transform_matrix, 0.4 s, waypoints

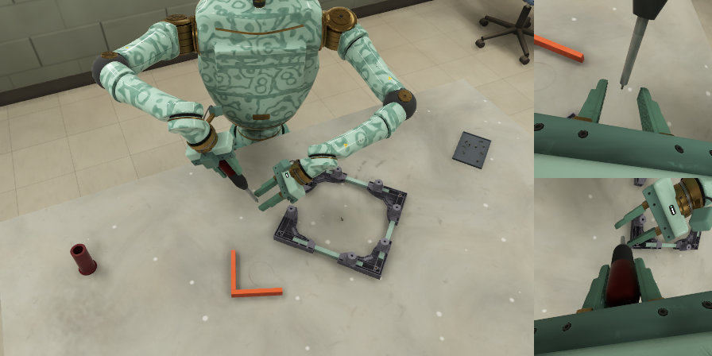R 572 -101 244, -6 41 -91, 18 90 40, 32. L 556 -24 101, 14 -78 -60, -98 -18 0, 42. Base. Camera 1340 -66 1086, -66 5 -75, 7 100 0
right matrix: -0.981 0.183 -0.058 0.572 0.143 0.900 0.412 -0.101 0.127 0.396 -0.909 0.244; gripper: 0.032
left matrix: 0.106 -0.984 0.140 0.556 -0.595 -0.176 -0.784 -0.024 0.796 0.000 -0.605 0.101; gripper: 0.042
base: 0.000 0.000 0.000

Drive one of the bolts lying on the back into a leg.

right matrix: -0.981 0.183 -0.058 0.572 0.143 0.899 0.414 -0.102 0.128 0.398 -0.909 0.248; gripper: 0.000
left matrix: 0.107 -0.984 0.140 0.556 -0.595 -0.176 -0.784 -0.021 0.797 0.000 -0.605 0.102; gripper: 0.046
